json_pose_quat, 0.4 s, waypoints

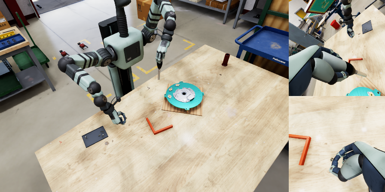R 481 -361 130, -3 72 -69, 67 -50 -55, 0, tips 16 35 90, 16 46 92, 6 38 53, -8 36 47. L 435 -21 353, 1 -12 -99, -43 89 -11, 27, tips 13 -19 104, 21 -59 105, 5 -58 106, -9 -36 47. Base. Camera 1077 -656 983, -55 42 -72, 66 75 -7
{"right": {"position": [0.481, -0.361, 0.130], "rotation": [0.370, -0.857, -0.336, -0.127], "gripper": 0.000, "thumb": [0.016, 0.035, 0.090], "index": [0.016, 0.046, 0.092], "middle": [0.006, 0.038, 0.053], "ring": [-0.008, 0.036, 0.047]}, "left": {"position": [0.435, -0.021, 0.353], "rotation": [0.010, 0.222, -0.973, 0.060], "gripper": 0.027, "thumb": [0.013, -0.019, 0.104], "index": [0.021, -0.059, 0.105], "middle": [0.005, -0.058, 0.106], "ring": [-0.009, -0.036, 0.047]}, "base": [0.000, 0.000, 0.000]}

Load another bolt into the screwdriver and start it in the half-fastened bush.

{"right": {"position": [0.489, -0.301, 0.150], "rotation": [0.459, -0.755, -0.410, -0.228], "thumb": [0.018, 0.044, 0.085], "index": [0.018, 0.035, 0.083], "middle": [0.006, 0.038, 0.054], "ring": [-0.009, 0.036, 0.047]}, "left": {"position": [0.432, -0.062, 0.384], "rotation": [0.017, 0.222, -0.972, 0.075], "gripper": 0.012, "thumb": [0.016, -0.049, 0.093], "index": [0.018, -0.043, 0.100], "middle": [0.005, -0.043, 0.100]}}
